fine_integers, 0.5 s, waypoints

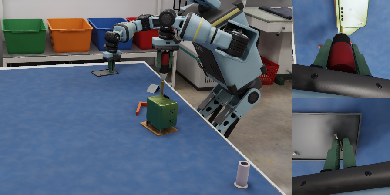R 552 -336 15, 0 -1 -100, -89 -45 0, 8. L 514 415 280, 2 1 -100, 100 -2 2, 37. Base. Camera 1170 1995 807, -32 -87 -37, -94 33 5
55180,-33630,1509,26726,-16413,67,825,51408,41490,27955,22473,21946,335,3681,0,0,0

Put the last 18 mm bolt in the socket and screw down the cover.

55215,-33622,1505,26777,-16287,50,0,51348,41458,27401,22438,21898,11,0,-12,-38,0
